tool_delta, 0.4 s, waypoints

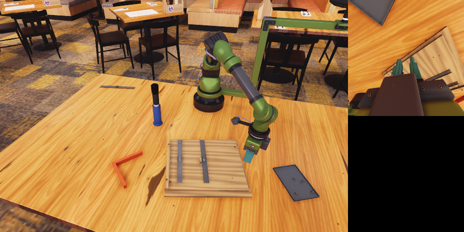R 271 652 595, -4 100 7, -52 4 -85, 22. Camera 720, -1 60 80, 100 2 0

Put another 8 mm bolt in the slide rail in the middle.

R540490501498500557500
